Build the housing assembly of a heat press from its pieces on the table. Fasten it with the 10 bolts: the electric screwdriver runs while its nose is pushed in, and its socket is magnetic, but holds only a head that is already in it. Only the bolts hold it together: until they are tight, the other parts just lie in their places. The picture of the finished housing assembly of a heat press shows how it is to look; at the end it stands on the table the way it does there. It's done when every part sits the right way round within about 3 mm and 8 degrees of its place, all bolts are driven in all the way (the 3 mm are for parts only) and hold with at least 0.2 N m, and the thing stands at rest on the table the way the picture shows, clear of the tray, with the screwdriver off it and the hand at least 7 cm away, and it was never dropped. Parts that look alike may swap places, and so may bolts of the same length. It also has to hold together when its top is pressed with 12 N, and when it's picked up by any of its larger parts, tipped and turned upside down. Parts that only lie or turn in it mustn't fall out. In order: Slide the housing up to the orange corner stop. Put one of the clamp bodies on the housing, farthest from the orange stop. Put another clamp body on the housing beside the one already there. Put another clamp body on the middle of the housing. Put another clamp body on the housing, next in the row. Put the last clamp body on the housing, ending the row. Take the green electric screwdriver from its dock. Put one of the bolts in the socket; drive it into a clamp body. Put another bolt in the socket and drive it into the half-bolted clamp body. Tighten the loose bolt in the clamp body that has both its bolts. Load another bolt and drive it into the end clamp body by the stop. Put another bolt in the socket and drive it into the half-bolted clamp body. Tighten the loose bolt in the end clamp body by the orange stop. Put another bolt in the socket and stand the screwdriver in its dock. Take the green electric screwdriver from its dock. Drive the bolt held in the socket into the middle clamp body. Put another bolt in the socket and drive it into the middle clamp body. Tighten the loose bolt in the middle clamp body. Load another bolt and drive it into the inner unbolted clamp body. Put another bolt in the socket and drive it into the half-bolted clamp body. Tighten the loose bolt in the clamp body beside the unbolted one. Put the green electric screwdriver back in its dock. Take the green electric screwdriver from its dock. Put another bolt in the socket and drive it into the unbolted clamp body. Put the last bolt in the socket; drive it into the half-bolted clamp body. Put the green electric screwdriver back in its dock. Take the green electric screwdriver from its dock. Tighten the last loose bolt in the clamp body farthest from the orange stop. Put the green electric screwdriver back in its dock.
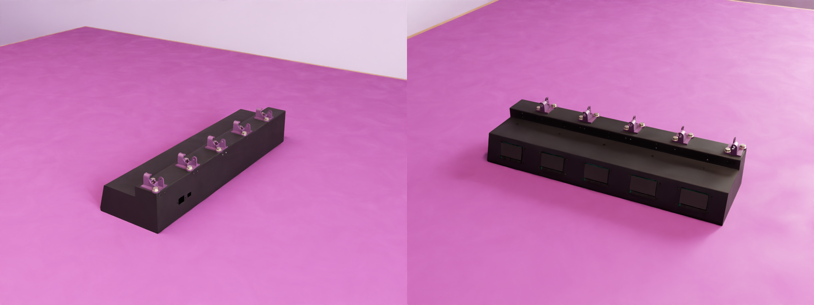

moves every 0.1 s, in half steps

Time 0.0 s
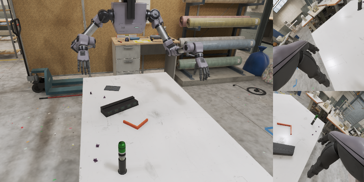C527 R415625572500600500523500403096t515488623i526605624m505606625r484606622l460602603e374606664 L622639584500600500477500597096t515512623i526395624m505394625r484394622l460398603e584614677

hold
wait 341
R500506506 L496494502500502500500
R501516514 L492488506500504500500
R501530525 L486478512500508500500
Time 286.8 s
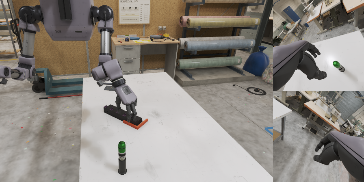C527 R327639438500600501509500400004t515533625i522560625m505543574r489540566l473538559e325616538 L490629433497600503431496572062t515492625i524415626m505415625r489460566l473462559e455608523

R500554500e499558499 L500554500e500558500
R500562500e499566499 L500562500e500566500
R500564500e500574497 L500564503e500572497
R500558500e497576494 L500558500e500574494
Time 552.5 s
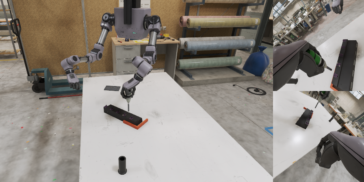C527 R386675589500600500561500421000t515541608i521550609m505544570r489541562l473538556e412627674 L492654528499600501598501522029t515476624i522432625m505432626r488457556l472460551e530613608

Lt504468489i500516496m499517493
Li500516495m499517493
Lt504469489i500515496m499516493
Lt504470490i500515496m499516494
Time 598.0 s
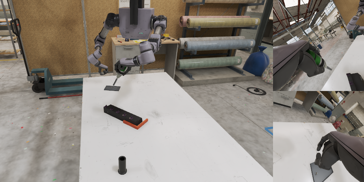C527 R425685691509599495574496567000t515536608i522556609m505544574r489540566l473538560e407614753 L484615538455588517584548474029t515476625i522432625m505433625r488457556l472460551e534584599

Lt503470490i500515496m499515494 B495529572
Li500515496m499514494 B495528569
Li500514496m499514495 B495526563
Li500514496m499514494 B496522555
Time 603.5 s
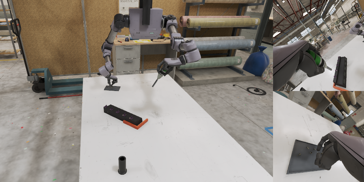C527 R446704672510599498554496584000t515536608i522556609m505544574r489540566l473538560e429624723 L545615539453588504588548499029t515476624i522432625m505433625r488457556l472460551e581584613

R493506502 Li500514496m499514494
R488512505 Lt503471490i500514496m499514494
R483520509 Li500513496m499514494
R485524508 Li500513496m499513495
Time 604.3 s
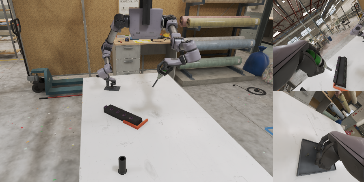C527 R443710674510599497555497584000t515536608i522556609m505544574r489540566l473538560e429625722 L545615539453588504588548499029t515476624i522432626m505433626r488457556l472460551e581584613

R501502499500500500500 Lt503471490i500514495m499514494
Lt503473492i500513496m499513495
Li500512497m499513495
Lt503470490i500514496m499514494
Li500514496m499514494
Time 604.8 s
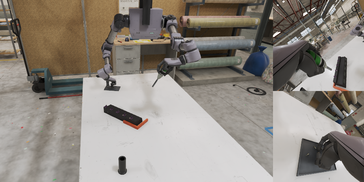C527 R443710674510599498554497584000t515536608i522556609m505544574r489540566l473538560e430625722 L545615539453588504588548499029t515477624i522432625m505433625r488457556l472460551e581584613

Lt504468489i500514496m499514494
Lt504465487i500516495m499516493
Li500517495m499516493
Li500517495m499516493
R500502500 Li500517495m499516493
Li500516495m499516493
R500502500 Li500516495m499516493
R500502500 Lt504467488i500515495m499515494
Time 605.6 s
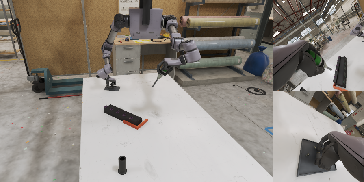C527 R443710674510599498554496584000t515536608i522556609m505544574r489540566l473538560e430625722 L545615539453588504588548499029t514476624i522432625m505433625r488457556l472460551e581584613

R499504499 Lt504468489i500515496m499515494
Lt504469489i500514496m499514494
R500502497 Li500514496m499514494
Lt504470490i500514496m499514495
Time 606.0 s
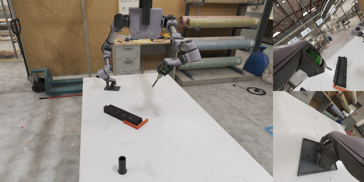C527 R443711674510599498554496584000t515536608i522556609m505544574r489540566l473538560e430625722 L545615539453588504588548499029t515477624i522432625m505433625r488457556l472460551e581584613

R501502499 Lt504468489i500514496m499514494
Li500515495m499515494
R500504500t500499501 Lt504469489i500514496m499514494
Lt503470490i500514496m499514495
R500500500i500501501 Li500514496m499514495
Lt504468489i500515496m499514494
Li500514496m499515494
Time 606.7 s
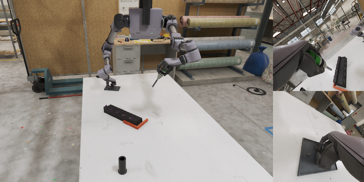C527 R443711674510599498554497584000t515536608i522557609m505544574r489540566l473538560e430626722 L545616539453588504588548499029t515476624i522432625m505433625r488457556l472460551e581584613

Li500515496m499515494
Li500515496m499515494
Li500515496m499515494
Rt501498501 Lt503470490i500514496m499514494
Lt503471491i500513496m499513495
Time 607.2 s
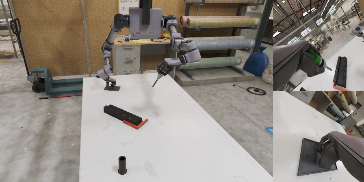C527 R443711674510599498554497584000t515536608i522557609m505544574r489540566l473538560e430625722 L545615539453588504588548499029t515476624i522432626m505433626r488457556l472460551e581584613

Rt501498502 Lt503472491i500513496m499513495
Lt503473491i500513496m499513495
R501502499 Lt503471491i500513497m499513495
Rt500501501i500498500 Lt503468489i500515496m499515494
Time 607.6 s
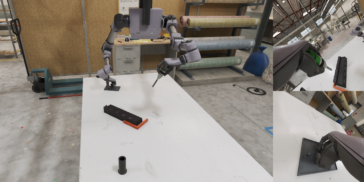C527 R443711674510599498554497584000t516536608i522557610m505544574r489540566l473538560e430626722 L545615539453588504588548499029t515477624i522432625m505433626r488457556l472460551e581584613

Rt499504500i499495500 Lt503467488i500515495m499515493
Li500515495
Rt499504500i499495500 Lt504468489i500515496m499515494
Rt500503500 Lt504466487i500516495
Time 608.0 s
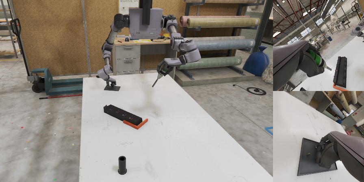C527 R443711674510599498554496584000t515540608i521552609m505544574r489540566l473538560e430626722 L545615539453588504588548499029t514476624i522432625m505433625r488457556l472460551e581584613

Rt500499500i500499500 Lt505465487i500516495m499516493
Rt501501499i500498499m500500498r500500499l500500499 Li500516495m499516493
Rm500500497r500500497l500500497 Lt504466487i500516495m499516493
Rt501502499i500498499m500500497 Lt504468489i500515496m499515494
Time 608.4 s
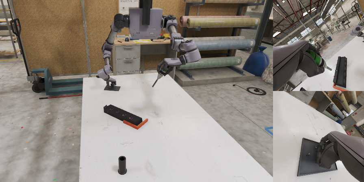C527 R443711674510599498554496584000t515540608i521551609m505544572r489540565l473538559e430626722 L545615539453588504588548499029t515476624i522432625m505433625r488457556l472460551e581584613

Rt501503499i500497499m500500497r500500497 Lt504469489i500515495m499515494
Rt501504498i500496498m500500497r500500497l500500498 Lt504470490i500514496m499514495
R500498497m500500497 Lt504471490i500514496m499514495
R500494497m500500497r500501498l500501498 Li500513496m499514494
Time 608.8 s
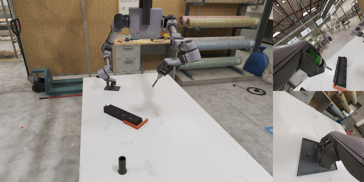C527 R443711674510599498554496584000t515540608i521551609m505544569r489540561l473538556e430626722 L545615539453588504588548499029t515476624i522432625m505433626r488457556l472460551e581584613

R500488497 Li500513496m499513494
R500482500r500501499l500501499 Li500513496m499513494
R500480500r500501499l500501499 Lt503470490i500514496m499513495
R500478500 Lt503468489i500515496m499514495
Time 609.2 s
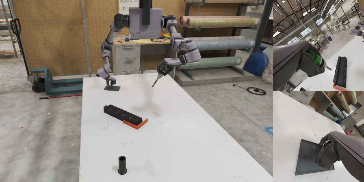C527 R443708674510599498554497584000t515540608i521551609m505544567r488541560l473539554e428624723 L545615539453588504588548499029t515476624i522432625m505433625r488457556l472460551e581584613

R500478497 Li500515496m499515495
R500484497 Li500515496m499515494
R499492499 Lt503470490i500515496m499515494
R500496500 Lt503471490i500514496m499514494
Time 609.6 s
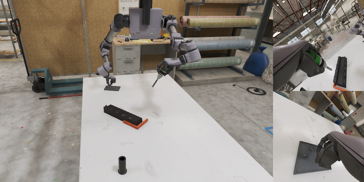C527 R443704673510599498554497584000t515541607i521550609m505544567r488542559l473539554e425622723 L545615539453588504588548499029t515476624i522432625m505433626r488457556l472460551e581584613

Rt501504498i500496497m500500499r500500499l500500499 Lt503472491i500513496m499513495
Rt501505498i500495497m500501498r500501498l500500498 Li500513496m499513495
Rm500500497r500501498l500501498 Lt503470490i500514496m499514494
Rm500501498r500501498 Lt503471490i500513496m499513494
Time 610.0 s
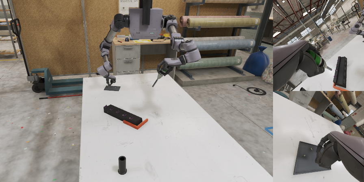C527 R443704673510599498554497584000t515541608i521550609m505544565r488542557l472539552e425622723 L545615539453588504588548499029t515476624i522432625m505433626r488457556l472460551e581584613

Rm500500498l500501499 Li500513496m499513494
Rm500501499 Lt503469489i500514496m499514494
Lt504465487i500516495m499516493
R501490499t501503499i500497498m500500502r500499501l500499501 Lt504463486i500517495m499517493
